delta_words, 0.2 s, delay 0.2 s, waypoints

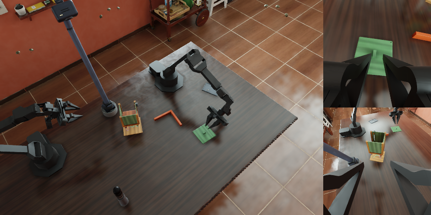R -452 993 671, 71 63 33, 42 -1 -91, 50. L 245 1257 734, -56 75 -36, -59 -6 81, 22. Camera 1317, -3 82 57, 100 3 0

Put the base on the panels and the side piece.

R down 1 tipaway 0 open 1 L right 10 down 5 away 2 tipnear 4 cw 2 tipleft 1 close 1
